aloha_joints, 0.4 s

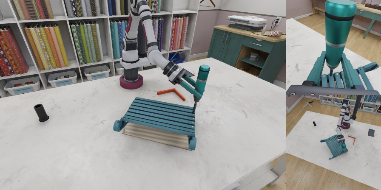R joints 4 30 113 105 44 27, 545 99 218, 73 50 -46, 57 -82 -1, 38. Camera 926 -336 564, -75 35 -56, 42 91 0
[0.062, 0.518, 1.973, 1.831, 0.764, 0.465, 0.47]

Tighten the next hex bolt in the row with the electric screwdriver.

[0.062, 0.514, 1.974, 1.827, 0.760, 0.472, 0.00]
